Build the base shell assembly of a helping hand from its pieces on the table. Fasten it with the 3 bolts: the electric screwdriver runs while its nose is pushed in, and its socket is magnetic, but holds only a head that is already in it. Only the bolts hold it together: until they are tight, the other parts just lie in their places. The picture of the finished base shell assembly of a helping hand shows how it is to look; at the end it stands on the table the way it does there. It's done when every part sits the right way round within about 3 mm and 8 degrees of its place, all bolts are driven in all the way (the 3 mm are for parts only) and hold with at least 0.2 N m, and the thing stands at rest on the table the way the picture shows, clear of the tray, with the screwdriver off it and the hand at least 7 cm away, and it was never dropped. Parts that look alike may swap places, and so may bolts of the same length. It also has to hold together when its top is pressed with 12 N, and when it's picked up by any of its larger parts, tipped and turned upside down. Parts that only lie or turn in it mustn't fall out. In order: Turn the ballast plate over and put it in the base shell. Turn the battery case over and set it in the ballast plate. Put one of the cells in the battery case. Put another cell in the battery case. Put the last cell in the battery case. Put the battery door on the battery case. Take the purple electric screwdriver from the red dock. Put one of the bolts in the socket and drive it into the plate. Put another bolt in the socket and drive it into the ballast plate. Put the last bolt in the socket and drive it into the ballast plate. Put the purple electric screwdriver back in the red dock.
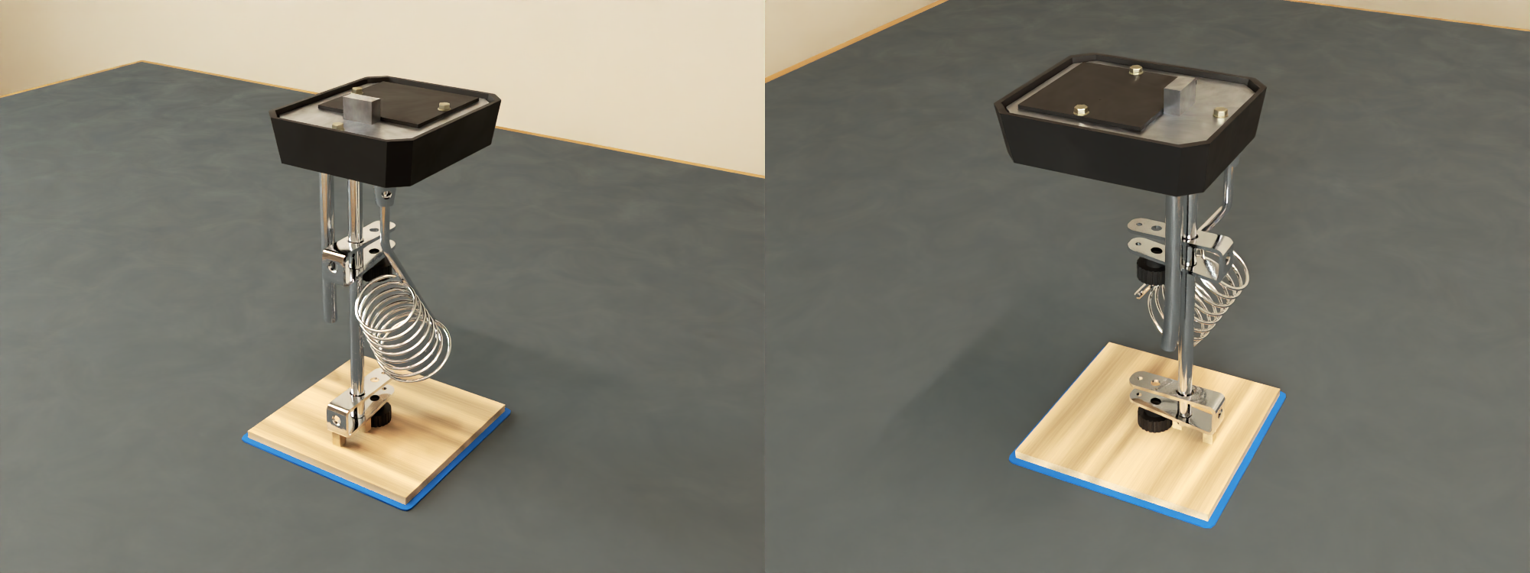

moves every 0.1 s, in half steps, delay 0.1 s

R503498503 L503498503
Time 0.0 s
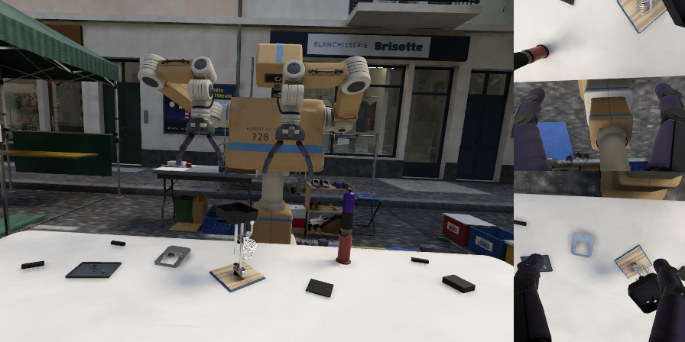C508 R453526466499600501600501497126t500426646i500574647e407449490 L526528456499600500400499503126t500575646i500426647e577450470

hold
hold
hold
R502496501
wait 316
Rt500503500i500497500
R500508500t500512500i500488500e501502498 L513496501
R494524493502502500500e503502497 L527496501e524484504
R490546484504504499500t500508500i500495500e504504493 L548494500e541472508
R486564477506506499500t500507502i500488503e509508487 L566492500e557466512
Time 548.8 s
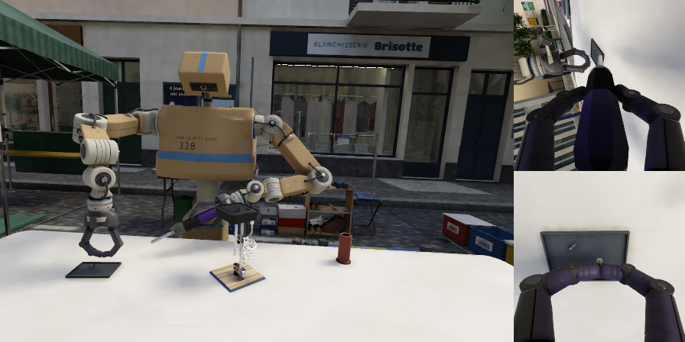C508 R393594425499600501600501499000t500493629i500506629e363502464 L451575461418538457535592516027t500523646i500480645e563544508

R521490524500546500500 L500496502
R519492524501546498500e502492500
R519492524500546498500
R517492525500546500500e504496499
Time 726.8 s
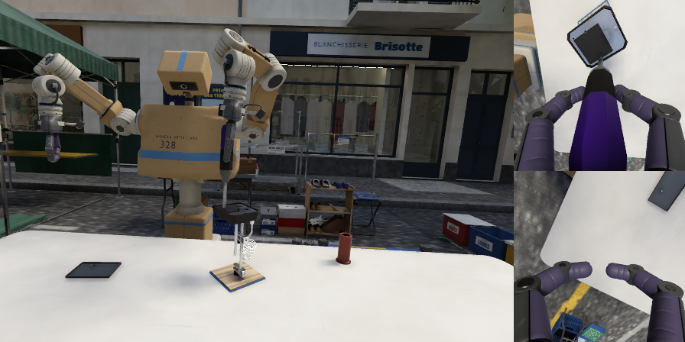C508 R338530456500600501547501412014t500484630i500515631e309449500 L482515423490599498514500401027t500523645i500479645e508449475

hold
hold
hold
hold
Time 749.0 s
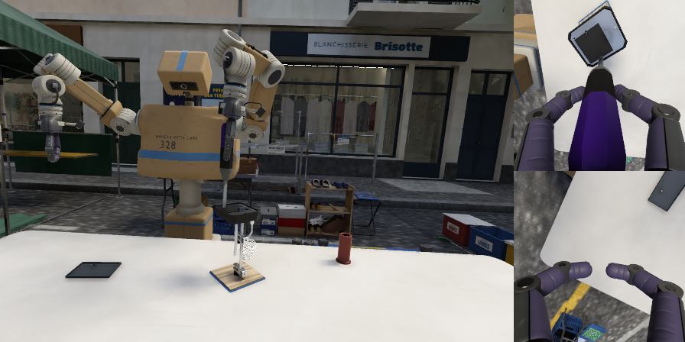C508 R338530455500600501547501412014t500484630i500515631e309449500 L482514423490599499514501401027t500523645i500479646e507446477

hold
hold
hold
hold
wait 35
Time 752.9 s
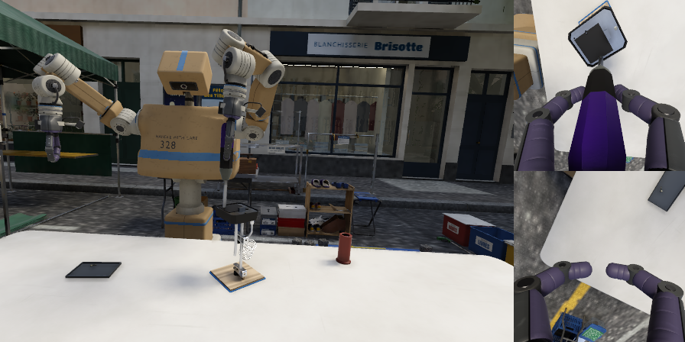C508 R338530455500600501547501412014t500484630i500515631e309449500 L482514423490599499514501401027t500523645i500479646e507446477

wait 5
L501496506e494496501
L504496507
Le497494503
L504496507
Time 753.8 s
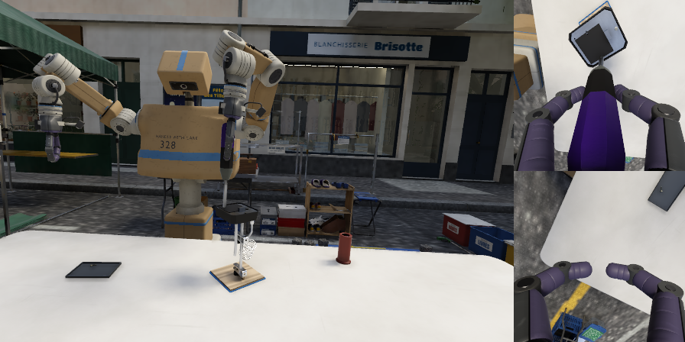C508 R338530455500600501547501412014t500484630i500515631e309449500 L482514424490599499514500401027t500523645i500479646e507445478

hold
hold
hold
hold
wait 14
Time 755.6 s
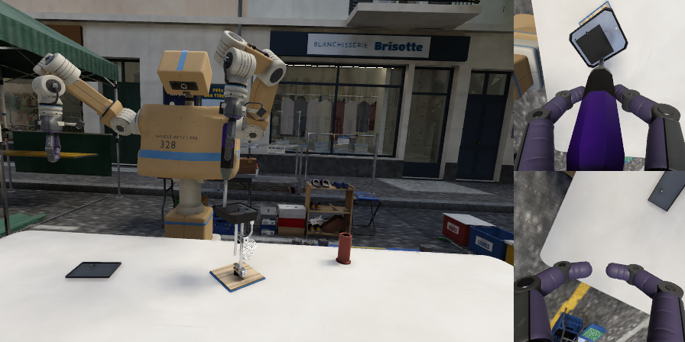C508 R338530455500600501547501412014t500484630i500515631e309449500 L482514424490599499514500401027t500523645i500479646e508444478

hold
hold
hold
hold
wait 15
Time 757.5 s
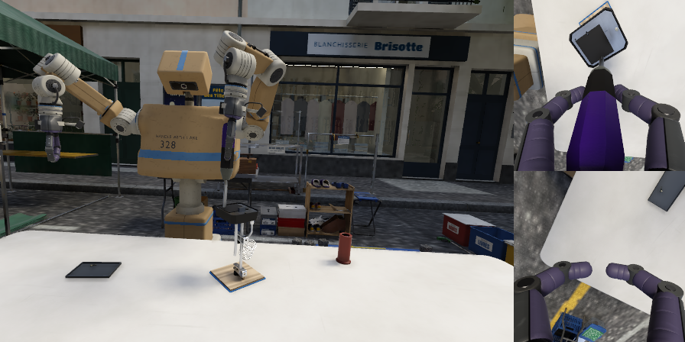C508 R338530455500600501547501412014t500484630i500515631e309449500 L482514424490599499514500401027t500523645i500479646e508444478

hold
hold
hold
hold
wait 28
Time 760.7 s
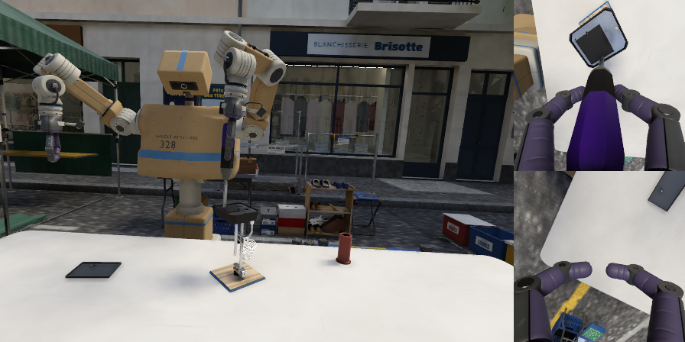C508 R338530455500600501547501412014t500484630i500515631e309449500 L482514424490599499514500401027t500523645i500479646e508444478

hold
hold
hold
hold
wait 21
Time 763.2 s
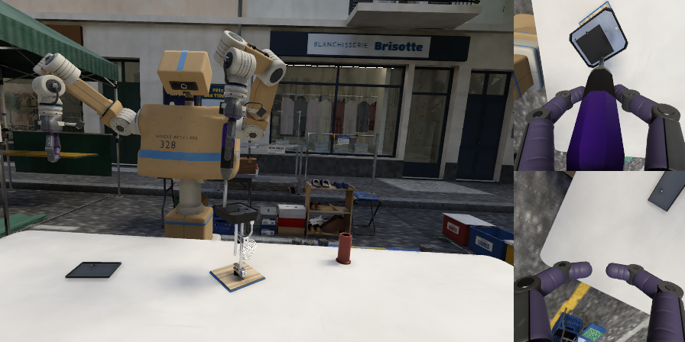C508 R338530455500600501547501412014t500484630i500515631e309449500 L482514424490599499514500401027t500523645i500479646e508444478

hold
hold
hold
hold
hold
hold
hold
hold
hold
hold
hold
L501494504
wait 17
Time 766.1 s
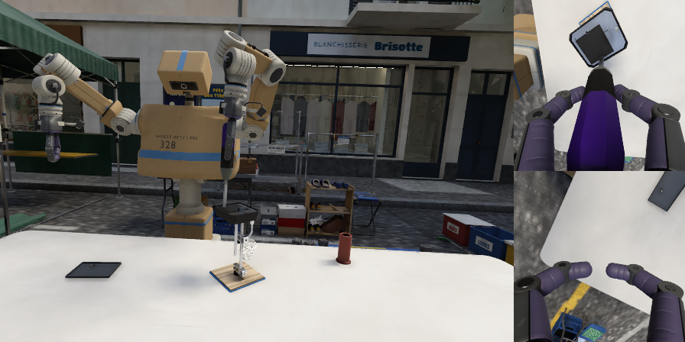C508 R338530455500600501547501412014t500484630i500515631e309449500 L482514424490599499514500401027t500523645i500479646e508444479

hold
hold
hold
hold
hold
hold
hold
Li500537479
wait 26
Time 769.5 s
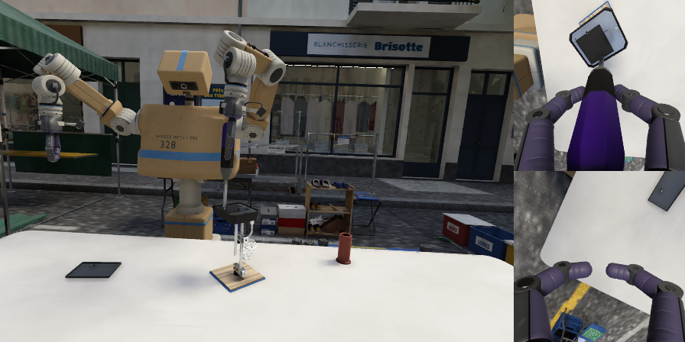C508 R338530455500600501547501412014t500484630i500515631e309449500 L482514424490599499514500401027t500523645i500479646e508444479

hold
hold
hold
hold
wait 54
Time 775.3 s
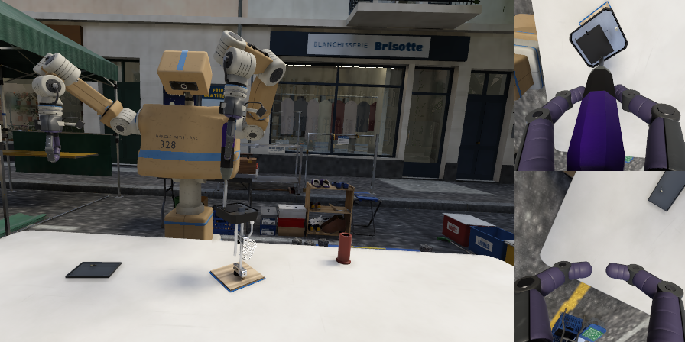C508 R338530455500600501547501412014t500484630i500515631e309449500 L482514424490599499514500401027t500523645i500479646e508444479

hold
L503494503
hold
L501494506
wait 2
